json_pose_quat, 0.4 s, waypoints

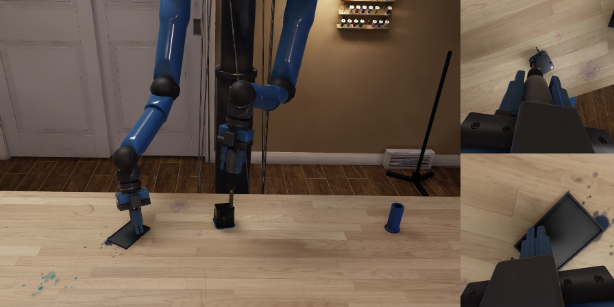R 561 -315 19, 34 16 -93, 41 -91 0, 3. L 515 -31 220, 19 -12 -97, -49 -87 1, 37. Base. Camera 1633 -74 877, -88 3 -48, 2 100 3
{"right": {"position": [0.561, -0.315, 0.019], "rotation": [0.042, -0.959, -0.205, -0.188], "gripper": 0.003}, "left": {"position": [0.515, -0.031, 0.220], "rotation": [0.032, 0.961, -0.252, 0.108], "gripper": 0.037}, "base": [0.000, 0.000, 0.000]}

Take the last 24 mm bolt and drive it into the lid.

{"right": {"position": [0.561, -0.317, 0.021], "rotation": [0.042, -0.960, -0.205, -0.187], "gripper": 0.000}, "left": {"position": [0.515, -0.031, 0.213], "rotation": [0.033, 0.961, -0.253, 0.107], "gripper": 0.000}}
